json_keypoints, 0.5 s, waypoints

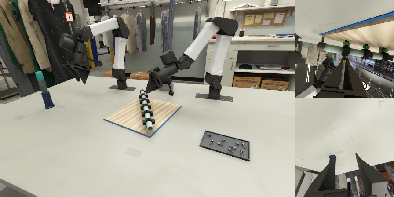R 313 -402 127, 39 -13 -91, 31 95 0, 61. L 229 -40 63, 46 -78 -42, 87 50 3, 8. Camera 971 268 381, -84 -35 -41, -37 93 -4
{"right": {"points": [265.7, -386.8, 235.8, 300.7, -440.7, 126.6, 325.5, -363.2, 126.6]}, "left": {"points": [173.1, 53.1, 114.4, 240.7, -33.3, 63.8, 216.4, -47.3, 63.1]}}

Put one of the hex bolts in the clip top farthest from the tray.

{"right": {"points": [265.9, -386.7, 235.9, 301.0, -440.5, 126.7, 325.7, -363.0, 126.7]}, "left": {"points": [173.2, 52.9, 110.2, 237.2, -35.5, 59.3, 219.8, -45.5, 58.7]}}
